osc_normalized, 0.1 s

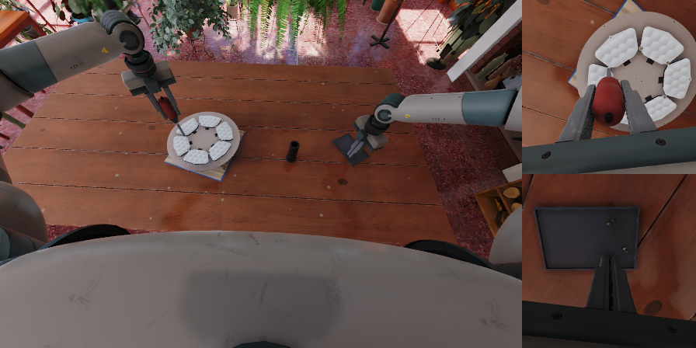R 560 -368 30, 0 2 -100, -93 -37 0, 2. L 590 350 204, 0 0 -100, 49 -87 0, 36. Base. Camera 117 3 716, 43 2 -90, 5 -100 0

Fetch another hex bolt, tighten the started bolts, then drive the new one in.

[0.019, 0.087, 0.048, 0.063, -0.010, 0.134, 1.00, 0.000, 0.000, 0.000, 0.000, 0.000, 0.000, 1.00, 0.000, 0.000, 0.000]
